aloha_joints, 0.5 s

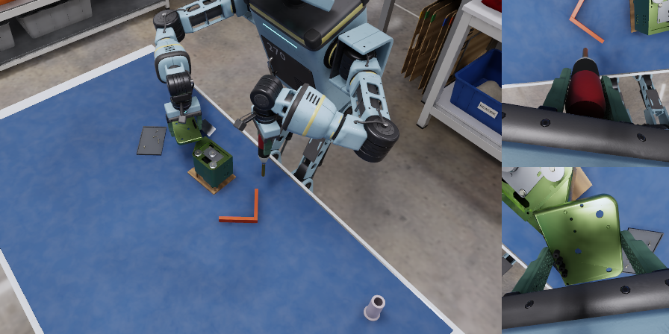R joints 99 22 -85 91 -100 91 -3, 500 -72 172, -1 0 -100, 95 -32 0, 88. L joints 113 55 -77 117 -81 103 43, 422 256 321, 0 0 -100, -34 -94 -1, 37. Torso joints 459. Base. Camera 1018 918 1329, -40 -48 -78, -78 63 1
[1.969, 0.959, -1.338, 2.036, -1.422, 1.806, 0.751, 0.34, 1.730, 0.377, -1.485, 1.582, -1.745, 1.592, -0.047, 0.80, 0.459, 0.000, 0.000, 0.000]

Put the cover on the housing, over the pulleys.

[1.971, 0.959, -1.337, 2.036, -1.420, 1.807, 0.752, 0.25, 1.743, 0.244, -1.508, 1.505, -1.743, 1.580, -0.353, 0.71, 0.459, 0.000, 0.000, 0.000]
